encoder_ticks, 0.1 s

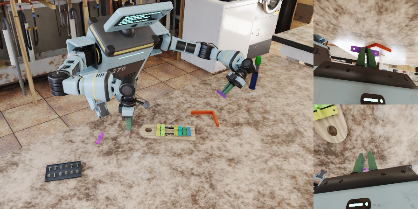R joints 125 48 -89 96 -88 92 0, 549 -269 113, 0 0 -100, 75 -66 0, 14. L joints 102 53 -62 54 120 -101 82, 565 391 86, -15 -72 -68, 98 -21 0, 7. Torso joints 321. Base. Camera 1480 -870 915, -66 54 -53, 62 78 3
3474,2591,1034,3141,1047,3099,2046,14,3207,2649,1340,2664,3416,897,2976,7,321,0,0,2048

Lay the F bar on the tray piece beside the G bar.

3474,2593,1034,3142,1047,3098,2045,14,3208,2649,1340,2667,3416,898,2977,0,321,0,-20,2048
